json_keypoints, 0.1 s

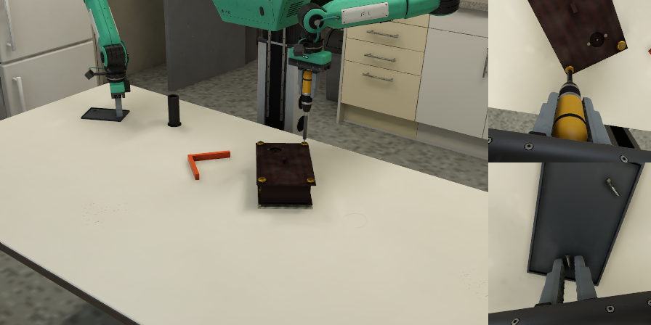R 441 -329 15, -1 0 -100, -64 -77 0, 14. L 384 409 246, 1 0 -100, 0 -100 0, 30. Base. Camera 1821 1258 860, -71 -53 -45, -60 80 1
{"right": {"points": [441.7, -329.0, 135.1, 451.9, -316.0, 15.1, 430.3, -342.2, 15.2]}, "left": {"points": [383.1, 408.9, 366.0, 384.2, 383.8, 246.1, 384.3, 433.5, 246.0]}, "base": [0.0, 0.0, 0.000]}

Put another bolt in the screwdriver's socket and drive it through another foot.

{"right": {"points": [441.3, -329.0, 135.5, 447.0, -321.5, 15.4, 434.1, -336.8, 15.5]}, "left": {"points": [382.7, 409.0, 367.0, 383.9, 388.6, 247.1, 383.9, 428.6, 246.9]}, "base": [0.0, -0.1, 0.000]}
